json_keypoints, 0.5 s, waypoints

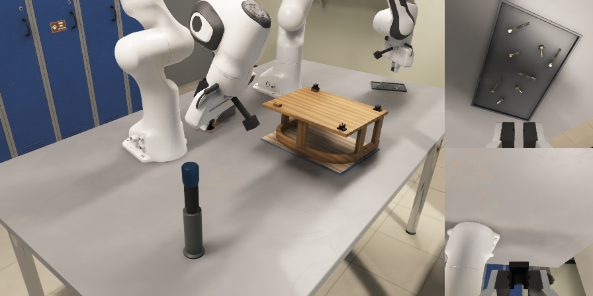R 356 -468 229, -40 -9 -91, 19 -98 1, 14. L 390 724 86, 0 0 -100, -74 67 0, 7. Camera 939 -1093 620, -58 67 -47, 76 65 0
{"right": {"points": [403.0, -457.5, 338.7, 352.2, -451.4, 228.8, 358.9, -485.2, 229.2]}, "left": {"points": [390.2, 724.7, 205.7, 380.0, 733.2, 85.7, 400.1, 715.0, 85.7]}}

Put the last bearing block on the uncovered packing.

{"right": {"points": [401.8, -269.0, 319.5, 352.5, -261.1, 209.9, 353.3, -281.4, 210.0]}, "left": {"points": [390.1, 724.8, 205.7, 379.4, 733.8, 85.6, 400.6, 714.6, 85.7]}}
